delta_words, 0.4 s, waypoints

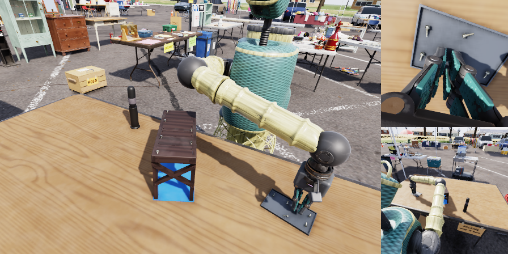R 369 528 422, 5 100 7, -77 -1 64, 8. Base. Camera 564, 3 53 85, 100 -5 0

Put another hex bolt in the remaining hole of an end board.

R left 15 down 2 near 7 tipnear 6 tipleft 4 open 6 B500500500
